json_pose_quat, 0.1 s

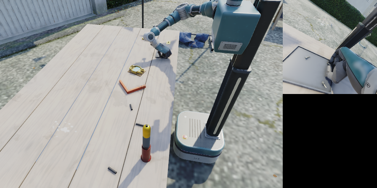R 369 -253 760, -13 -13 -98, -99 8 12, 5, tips 17 32 106, 18 62 108, 7 43 74, -10 41 66, -21 39 60. Base. Camera 310 1013 1538, 14 -71 -69, -98 -19 -1
{"arm": {"position": [0.369, -0.253, 0.760], "rotation": [0.091, 0.678, -0.730, 0.002], "gripper": 0.005, "thumb": [0.017, 0.032, 0.106], "index": [0.018, 0.062, 0.108], "middle": [0.007, 0.043, 0.074], "ring": [-0.010, 0.041, 0.066], "little": [-0.021, 0.039, 0.060]}, "base": [0.000, 0.000, 0.000]}

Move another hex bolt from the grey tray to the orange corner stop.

{"arm": {"position": [0.368, -0.252, 0.761], "gripper": 0.002, "thumb": [0.017, 0.036, 0.106], "index": [0.018, 0.057, 0.108], "middle": [0.006, 0.043, 0.073], "little": [-0.021, 0.040, 0.059]}}
